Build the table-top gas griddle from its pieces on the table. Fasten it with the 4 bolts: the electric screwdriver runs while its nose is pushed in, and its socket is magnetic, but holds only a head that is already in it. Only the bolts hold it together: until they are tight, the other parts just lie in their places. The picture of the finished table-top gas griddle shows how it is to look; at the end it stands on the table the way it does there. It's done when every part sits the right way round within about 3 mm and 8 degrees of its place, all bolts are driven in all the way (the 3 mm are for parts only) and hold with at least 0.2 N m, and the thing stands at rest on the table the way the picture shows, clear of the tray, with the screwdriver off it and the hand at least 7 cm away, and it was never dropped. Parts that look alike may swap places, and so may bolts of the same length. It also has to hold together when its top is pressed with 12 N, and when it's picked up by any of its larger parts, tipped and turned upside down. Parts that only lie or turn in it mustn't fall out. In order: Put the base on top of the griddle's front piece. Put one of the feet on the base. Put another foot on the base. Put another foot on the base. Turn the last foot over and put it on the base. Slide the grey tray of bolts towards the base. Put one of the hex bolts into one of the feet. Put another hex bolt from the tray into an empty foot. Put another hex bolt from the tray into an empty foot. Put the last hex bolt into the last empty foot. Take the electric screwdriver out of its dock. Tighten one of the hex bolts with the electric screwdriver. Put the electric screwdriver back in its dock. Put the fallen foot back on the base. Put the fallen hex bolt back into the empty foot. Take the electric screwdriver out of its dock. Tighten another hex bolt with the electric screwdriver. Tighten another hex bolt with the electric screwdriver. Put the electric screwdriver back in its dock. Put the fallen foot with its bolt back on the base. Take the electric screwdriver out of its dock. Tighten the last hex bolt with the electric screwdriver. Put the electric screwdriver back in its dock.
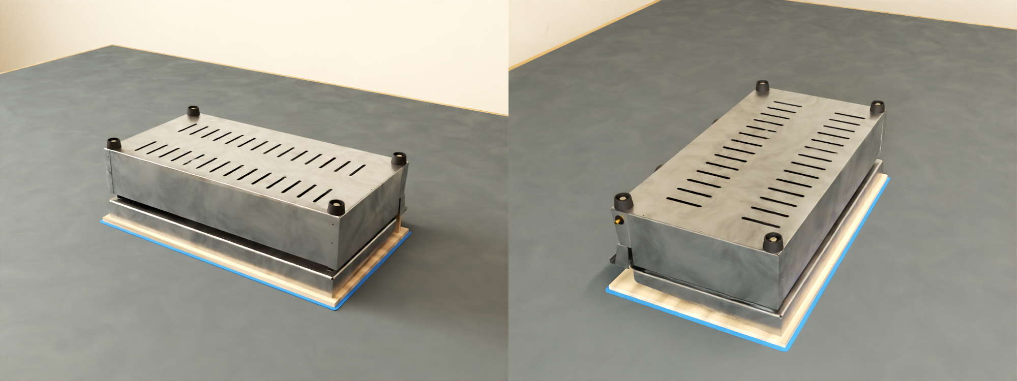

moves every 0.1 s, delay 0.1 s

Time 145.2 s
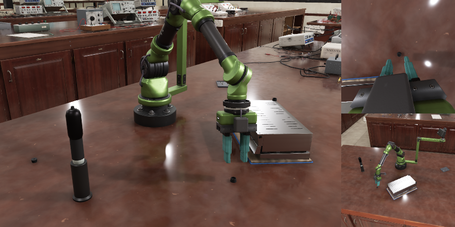C521 R544608441502599483401500487035e510510507

R499519494
R500523493
R500522494
R500518497
R500512499
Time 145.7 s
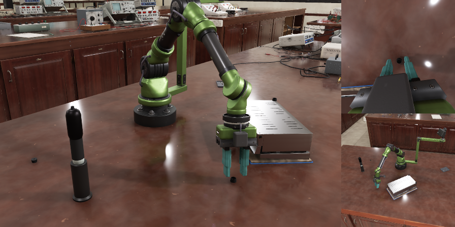C521 R544619438502599483401500488035e512516501

R500506500
R500503500
hold
hold
R500500500
